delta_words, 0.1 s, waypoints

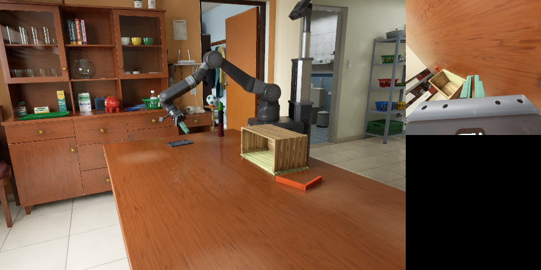R -104 337 1510, 53 71 -47, -12 61 78, 6. Base. Camera 1210, -1 23 97, 100 3 0

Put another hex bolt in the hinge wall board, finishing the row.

R right 27 up 14 near 27 tipnear 5 ccw 14 tipleft 7 close 6 B500500500
